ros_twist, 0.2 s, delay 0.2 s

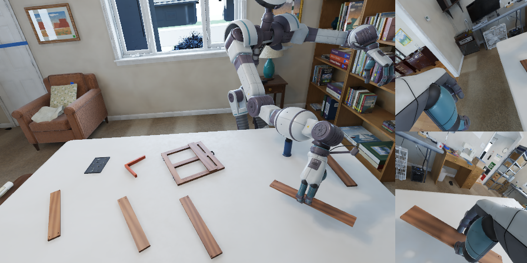R 885 -495 90, 0 0 -100, 25 -97 0, 24, tips 21 39 152, 30 81 153, 6 86 154. L 660 245 335, 0 0 -100, -100 1 0, 45, tips 21 -25 153, 30 -91 155, 6 -91 154. Base. Camera 1245 -1119 760, -79 38 -49, 47 88 -9

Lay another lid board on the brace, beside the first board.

right_twist: {linear: {x: -0.002, y: 0.002, z: 0.005}, angular: {x: 0.00, y: 0.00, z: 0.00}}
right_gripper: {position: 0.010}
right_thumb: {thumb_x: 0.000, thumb_y: 0.000, thumb_z: 0.000}
right_index: {index_x: 0.000, index_y: 0.000, index_z: 0.000}
right_middle: {middle_x: 0.000, middle_y: 0.000, middle_z: 0.000}
left_twist: {linear: {x: 0.000, y: 0.000, z: 0.000}, angular: {x: 0.00, y: 0.00, z: 0.00}}
left_gripper: {position: 0.046}
left_thumb: {thumb_x: 0.000, thumb_y: 0.000, thumb_z: 0.000}
left_index: {index_x: 0.000, index_y: 0.000, index_z: 0.000}
left_middle: {middle_x: 0.000, middle_y: 0.000, middle_z: 0.000}
cmd_vel: {linear: {x: 0.000, y: 0.000}, angular: {z: 0.00}}
